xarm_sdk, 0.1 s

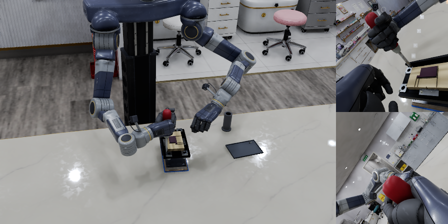R 429 -42 256, -77 62 10, 63 77 9, 0, tips 35 62 103, 20 36 71, 5 36 68, -9 32 63, -22 31 60. L 482 64 154, 11 -27 -96, -36 89 -29, 6, tips 17 -32 106, 18 -62 108, 6 -44 74, -10 -40 66, -21 -39 59. Base. Camera 1620 -558 1149, -76 32 -57, 38 93 2
right.set_servo_cartesian([429.4, -41.5, 256.2, 42.5, -82.0, -81.7])
right.set_gripper_position(0)
right.move_thumb(35.2, 62.4, 103.0)
right.move_index(19.6, 35.6, 70.8)
right.move_middle(5.1, 36.4, 68.2)
right.move_ring(-9.2, 32.4, 62.9)
right.move_little(-21.9, 31.3, 60.0)
left.set_servo_cartesian([482.0, 63.8, 154.2, -163.4, -0.1, -157.8])
left.set_gripper_position(50)
left.move_thumb(17.2, -32.2, 106.3)
left.move_index(18.1, -61.9, 108.3)
left.move_middle(6.5, -43.8, 73.9)
left.move_ring(-9.6, -40.5, 65.8)
left.move_little(-21.3, -38.9, 59.5)
base.move(0.0, 0.0, 0.0)

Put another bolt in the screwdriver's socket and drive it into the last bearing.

right.set_servo_cartesian([429.0, -40.6, 249.8, 39.0, -81.9, -78.2])
right.move_thumb(34.0, 64.5, 102.1)
right.move_index(21.9, 45.6, 54.8)
right.move_middle(4.7, 45.4, 56.2)
right.move_ring(-11.0, 44.4, 54.9)
right.move_little(-21.8, 40.0, 48.8)
left.set_servo_cartesian([482.5, 63.7, 153.8, -163.4, -0.2, -157.8])
left.set_gripper_position(56)
left.move_thumb(17.2, -31.4, 106.4)
left.move_index(18.1, -62.3, 108.2)
left.move_middle(6.5, -44.1, 74.3)
left.move_ring(-9.6, -39.8, 65.1)
left.move_little(-21.3, -39.1, 59.1)
base.move(0.0, 0.2, 0.0)
